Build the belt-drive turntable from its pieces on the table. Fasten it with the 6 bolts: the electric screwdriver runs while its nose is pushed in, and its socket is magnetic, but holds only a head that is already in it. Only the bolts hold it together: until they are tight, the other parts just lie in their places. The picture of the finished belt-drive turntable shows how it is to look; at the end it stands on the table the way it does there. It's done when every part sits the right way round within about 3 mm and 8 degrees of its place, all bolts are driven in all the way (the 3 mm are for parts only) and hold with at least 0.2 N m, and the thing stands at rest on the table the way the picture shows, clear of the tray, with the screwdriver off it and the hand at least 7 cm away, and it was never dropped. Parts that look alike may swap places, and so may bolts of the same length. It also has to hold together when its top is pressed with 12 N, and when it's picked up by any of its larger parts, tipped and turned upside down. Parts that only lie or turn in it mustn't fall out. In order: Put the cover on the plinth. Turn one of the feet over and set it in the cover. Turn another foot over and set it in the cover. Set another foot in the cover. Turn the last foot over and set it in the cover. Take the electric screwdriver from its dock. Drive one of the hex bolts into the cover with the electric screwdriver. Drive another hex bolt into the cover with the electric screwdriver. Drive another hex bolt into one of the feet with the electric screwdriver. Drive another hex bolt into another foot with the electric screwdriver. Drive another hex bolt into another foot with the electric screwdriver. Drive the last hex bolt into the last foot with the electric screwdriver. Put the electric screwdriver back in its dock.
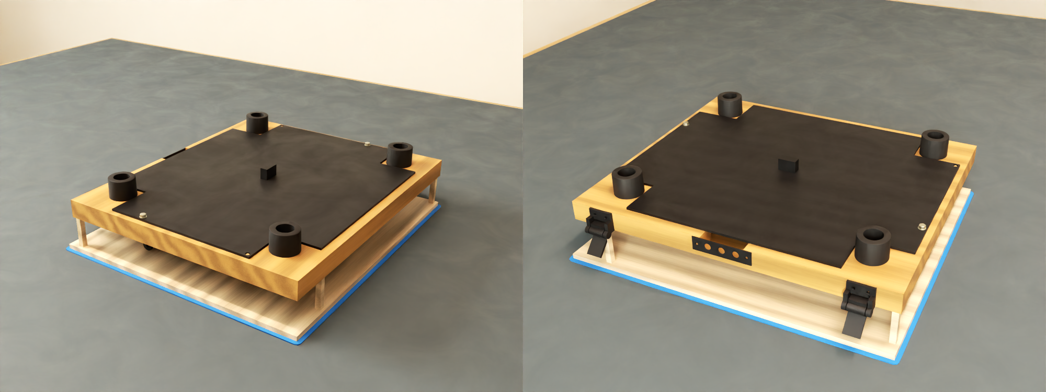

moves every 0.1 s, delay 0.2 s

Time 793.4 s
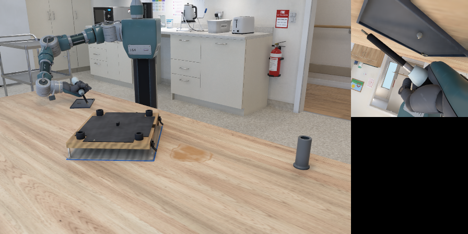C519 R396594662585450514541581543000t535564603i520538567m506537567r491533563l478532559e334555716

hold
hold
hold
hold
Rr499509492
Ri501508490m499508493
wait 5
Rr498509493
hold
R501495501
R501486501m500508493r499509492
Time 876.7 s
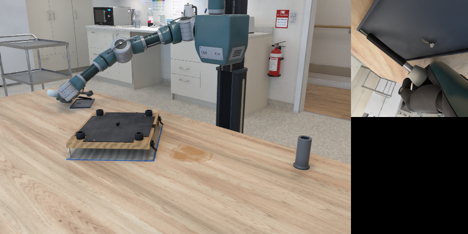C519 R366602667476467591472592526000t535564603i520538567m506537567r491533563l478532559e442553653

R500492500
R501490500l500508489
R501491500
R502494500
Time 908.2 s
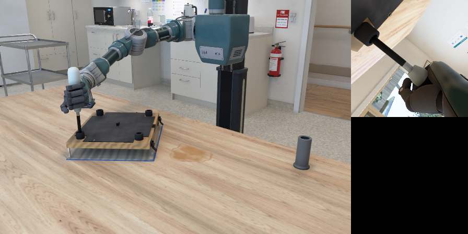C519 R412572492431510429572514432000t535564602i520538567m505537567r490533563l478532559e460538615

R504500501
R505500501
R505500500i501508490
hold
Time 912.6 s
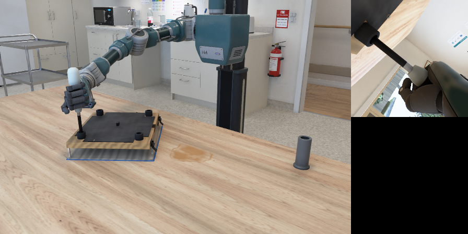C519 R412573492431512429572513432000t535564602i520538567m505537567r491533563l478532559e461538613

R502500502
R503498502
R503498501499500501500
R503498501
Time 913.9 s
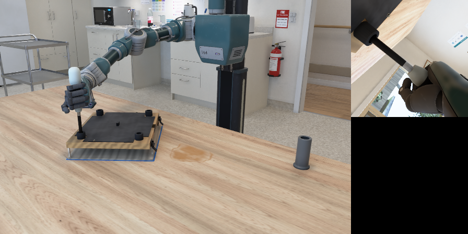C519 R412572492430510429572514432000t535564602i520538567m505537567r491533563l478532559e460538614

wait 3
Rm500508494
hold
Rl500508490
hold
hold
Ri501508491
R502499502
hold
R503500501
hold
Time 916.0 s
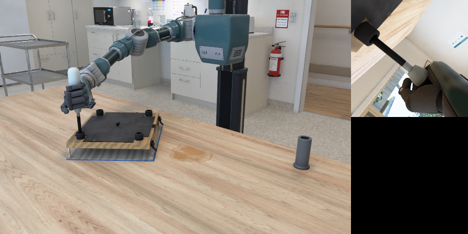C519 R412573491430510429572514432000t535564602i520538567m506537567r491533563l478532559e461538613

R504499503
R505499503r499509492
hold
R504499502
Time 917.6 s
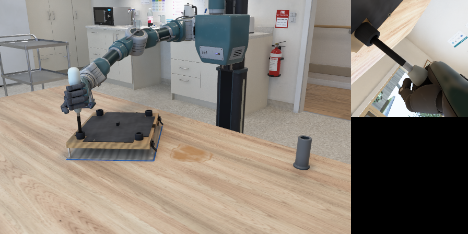C519 R412573492430510429571514431000t535564602i520538567m505537567r491533563l478532559e461538614

hold
R503503501l500508490
hold
R503503502
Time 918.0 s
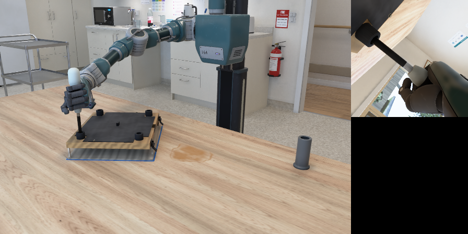C519 R412573492430510429572514432000t535564602i520538567m505537567r490533563l478532559e462539613

R502503502m500508493
hold
hold
R503503502
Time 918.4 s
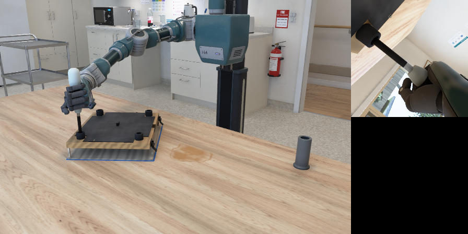C519 R412573492430510429572514432000t535564602i520538567m505537567r490533563l478532559e462539613

Rm501508493
hold
R502503502
hold
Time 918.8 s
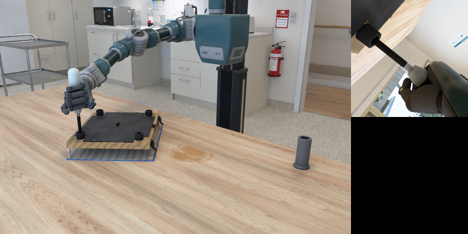C519 R412573492430510429572514432000t535564602i520538567m506537567r490533563l478532559e461539613

hold
R502503501
hold
hold
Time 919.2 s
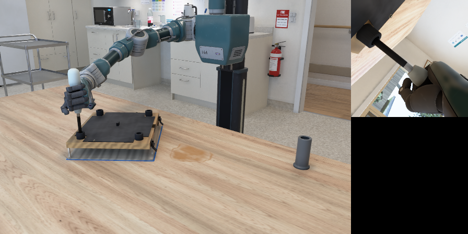C519 R412574492430510429572514432000t535564602i520538567m506537567r490533563l478532559e462539613

R503503501r500509492
Rm499508494
Ri501507490
R503503501
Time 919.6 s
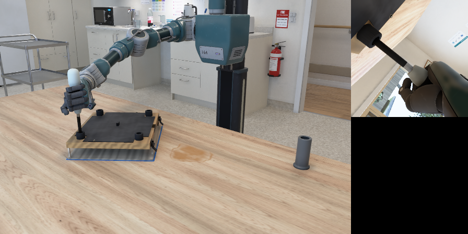C519 R412574492430510429572514431000t535564602i520538567m506537567r491533563l478532559e462539613

R503504501
Rr499509492
R503504501l500508489
hold
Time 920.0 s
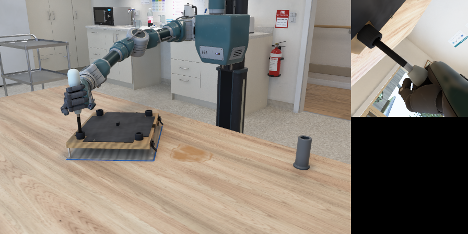C519 R412574492430511429572514432000t535564602i520538567m505537567r491533563l478532559e462539613

hold
hold
R502504501m500508493
R503504502
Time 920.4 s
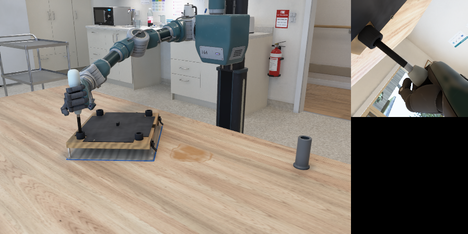C519 R412574492430511429572514432000t535564602i520538567m505537567r491533563l478532559e462540612

R503504502
Rl501508490
R503504501m501508493
hold
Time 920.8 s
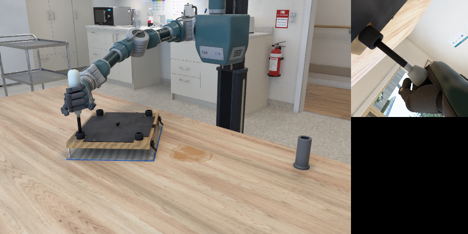C519 R412575492430510429572514431000t535564602i520538567m505537567r491533563l478532559e462540613

hold
Rm500508494
hold
hold
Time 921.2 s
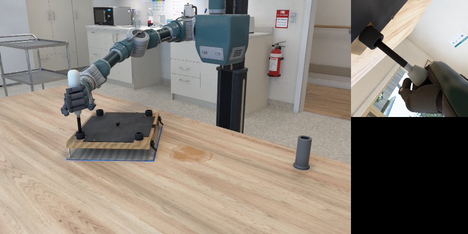C519 R412575492430511429572514431000t535564602i520538567m506537567r491533563l478532559e462540612

hold
hold
hold
hold
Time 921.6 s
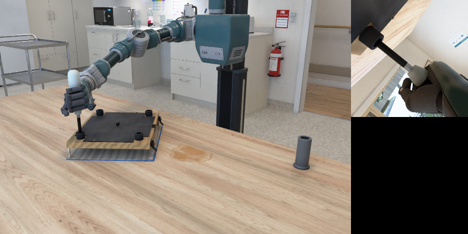C519 R412575492430510429572514432000t535564602i520538567m506537567r491533563l478532559e462540613

Rm499508493
Ri500508490
hold
hold
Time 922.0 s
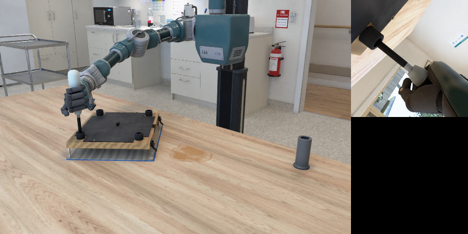C519 R412575492430510429572514432000t535564602i520538567m505537567r491533563l478532559e462540612

hold
R503502501r499509492
R503499502l500508491
R504495502
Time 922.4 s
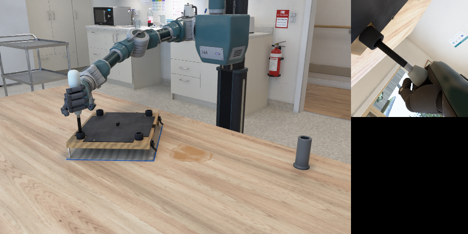C519 R412575492430511429572514432000t535564602i520538567m505537567r491533563l478532559e462540612

R504492502
R504488503m500508494
R504481503
R504480504
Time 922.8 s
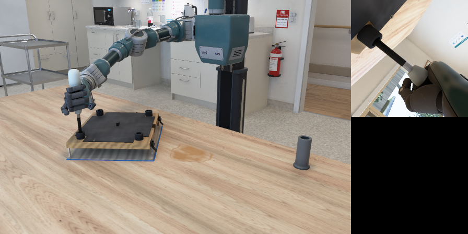C519 R412571492430509429571514431000t535564602i520538567m505537567r491533563l478532559e460538615

R503483503
R503486502
hold
hold
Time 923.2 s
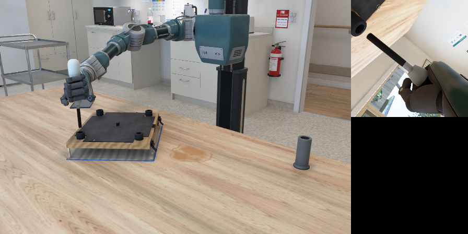C519 R412565492430510429572514432000t535564602i520538567m505537567r491533563l478532559e458533616

Rm501508493l501508490
Ri501507489
hold
hold
hold
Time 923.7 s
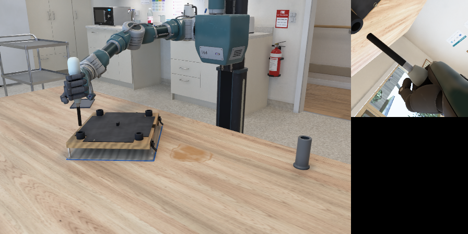C519 R412565492430510429572514432000t535564602i520538567m506537567r491533563l478532559e458532616

Rm499508493
Rl500508490
hold
Ri501508490m500508494
hold
Rr499509493
hold
hold
hold
hold
hold
Ri500508490
hold
Rr499509492
hold
hold
hold
hold
hold
hold
Ri501508490
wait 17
Rm499507493
hold
hold
hold
Rm500508493
hold
hold
hold
hold
Rm500508494
hold
Ri500508491
hold
hold
hold
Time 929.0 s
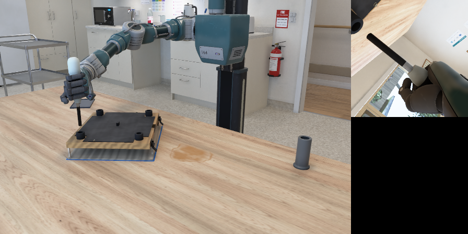C519 R412565492430510429572514432000t535564602i520538567m506537567r491533563l478532559e458532616

hold
Ri501508490
hold
hold
hold
hold
hold
hold
hold
hold
hold
hold
Rm501507493
hold
hold
hold
hold
Rm500508494
hold
Rm499508494
Rr500509492
hold
hold
Rr499509492
hold
hold
Rm500507493
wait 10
Rm500508494
hold
hold
Rr498509492
hold
hold
Rr499509492
hold
Ri501507489
hold
hold
hold
hold
Rr500509492
hold
hold
Rl500508489
Ri500508490
hold
Rl500508490
hold
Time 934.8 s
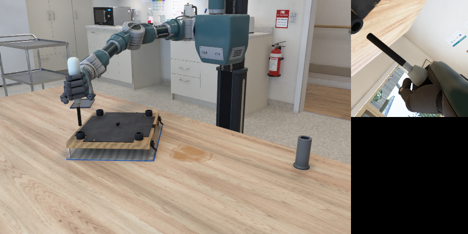C519 R412565492430510429572514432000t535564602i520538567m505537567r491533563l478532559e458532616

hold
Rr499509493
hold
Ri501508490
Rm499507493
hold
hold
hold
Rl501509490
hold
Rm500508494
hold
hold
hold
Rr498509492
hold
hold
hold
Rr499509492
Rm500508494
hold
Rl500508491
hold
hold
Rr500509492
hold
hold
Ri500508491l500508490
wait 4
Ri501508490m501507493
hold
Rr499509493
hold
Rm500508493
hold
Rm499508493
hold
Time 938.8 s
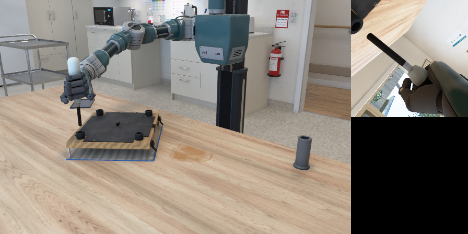C519 R412565492430510429572514432000t535564602i520538567m505537567r491533563l478532559e458532616

hold
Rr499509492
hold
hold
hold
Rm500508494
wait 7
R502499503
R496497508501503500500
R489495516502506500500
R481496526503510499500
R475498533504512499500m500507493
R471503536505513500500e482526529
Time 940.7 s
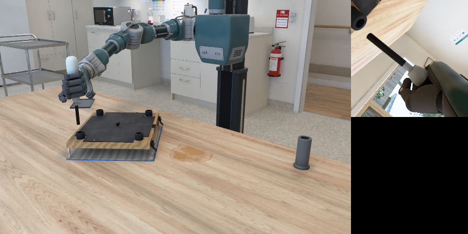C519 R407564498424511436565516426000t535564602i520538567m505537567r491533563l478532559e453533623

R470508536506514500500e488524524
R471511536507514499500
R472510537507513498500e490506519
R474511540507512497500
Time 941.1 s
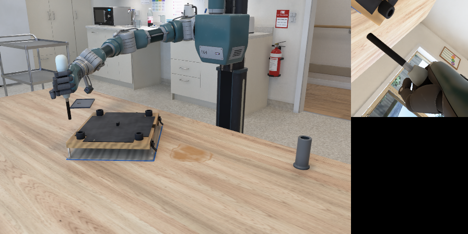C519 R393567514413516453550522416000t535564602i520538567m506537567r491533563l478532559e446543635

R475512543508512497500l500508489e490499522
R476513544509512497500r498509492
R477514543509511496500e492496519
R479515543509510495500
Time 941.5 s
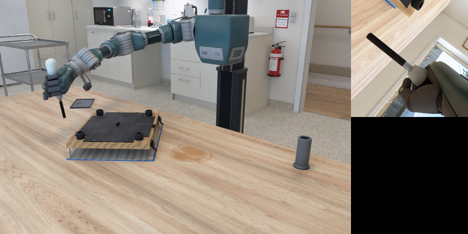C519 R382572531408523469537529412000t535564602i520538567m506537567r491533563l478532559e442544645

R480512543509510495500r499509492e493493518
R482513544510509494500
R482514545510508493500l501508490
R483516545509507492500
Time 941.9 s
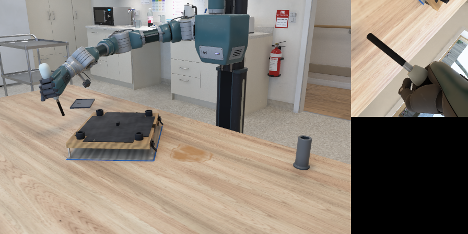C519 R373579550406532486526539411000t535564602i520538567m506537567r490533563l478532559e439542655

R483516544509507491500
R483515545509506491500e497496515
R484513545509505491500i501507489m499508494
R486512547509504490500
